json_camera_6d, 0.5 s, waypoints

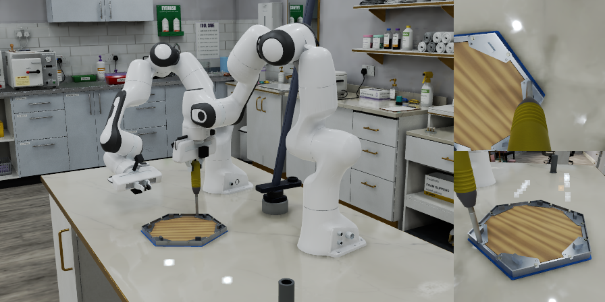R -309 140 2056, 62 41 -67, -77 16 -62, 9. L -116 58 1960, -1 97 25, 62 -19 76, 34. Camera 707, -2 -97 -23
{"right": {"position": [-0.309, 0.140, 2.056], "rotation": [0.150, -0.896, -0.418, -0.769, 0.160, -0.619], "gripper": 0.009}, "left": {"position": [-0.116, 0.058, 1.960], "rotation": [-0.783, -0.167, 0.599, 0.622, -0.187, 0.761], "gripper": 0.034}}

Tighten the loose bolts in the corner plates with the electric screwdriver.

{"right": {"position": [-0.309, 0.140, 2.056], "rotation": [0.150, -0.896, -0.418, -0.769, 0.160, -0.619], "gripper": 0.010}, "left": {"position": [-0.116, 0.059, 1.961], "rotation": [-0.783, -0.164, 0.600, 0.622, -0.192, 0.759], "gripper": 0.027}}
